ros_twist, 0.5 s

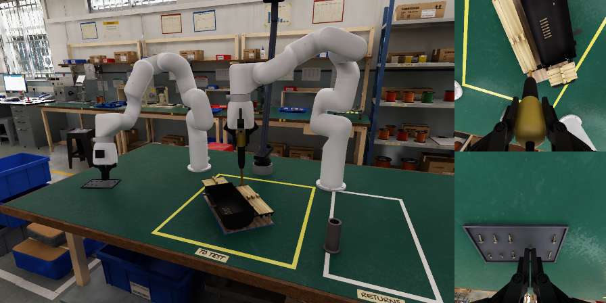R 391 -648 45, 25 8 -97, -32 95 0, 2. L 293 -10 245, 0 2 -100, 34 -94 -2, 35. Camera 1280 342 530, -88 -37 -30, -38 92 -2

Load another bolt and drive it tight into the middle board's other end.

right_twist: {linear: {x: -0.024, y: 0.095, z: 0.016}, angular: {x: -0.01, y: -0.01, z: 1.25}}
right_gripper: {position: 0.000}
left_twist: {linear: {x: 0.001, y: -0.001, z: -0.002}, angular: {x: 0.00, y: 0.00, z: 0.00}}
left_gripper: {position: 0.000}
